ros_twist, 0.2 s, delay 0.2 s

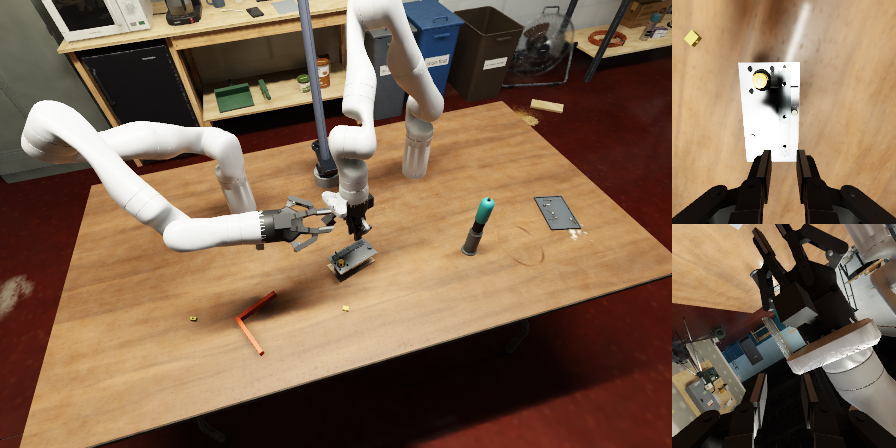R 452 -106 290, 1 98 -18, -84 11 53, 31. L 382 -7 135, 0 0 -100, -95 -31 0, 23. Camera 1001 -186 923, -64 13 -76, 26 96 -5

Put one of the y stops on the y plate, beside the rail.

right_twist: {linear: {x: 0.003, y: -0.127, z: -0.009}, angular: {x: -0.45, y: -0.09, z: 0.58}}
right_gripper: {position: 0.025}
left_twist: {linear: {x: 0.000, y: 0.000, z: 0.000}, angular: {x: 0.00, y: 0.00, z: 0.00}}
left_gripper: {position: 0.023}
